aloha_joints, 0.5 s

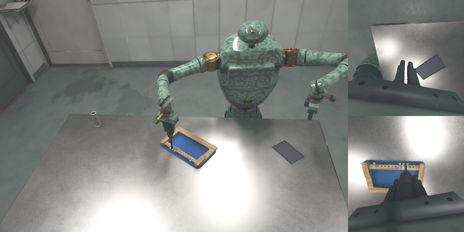R joints 98 67 -75 79 -137 123 -7, 538 -487 175, 1 -1 -100, -39 -92 0, 35. L joints 124 66 -110 122 -115 102 -88, 439 302 160, 0 0 -100, 94 -34 0, 8. Torso joints 228. Base. Camera 1646 -253 1282, -74 -13 -66, -8 99 -11
[2.163, 1.149, -1.921, 2.122, -2.007, 1.787, -1.534, 0.07, 1.708, 1.162, -1.315, 1.380, -2.391, 2.146, -0.126, 0.32, 0.228, 0.000, 0.000, 0.000]

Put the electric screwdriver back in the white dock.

[2.165, 1.152, -1.921, 2.125, -2.008, 1.788, -1.534, 0.08, 1.757, 1.157, -1.333, 1.372, -2.408, 2.201, -0.159, 0.23, 0.228, 0.000, 0.000, 0.000]
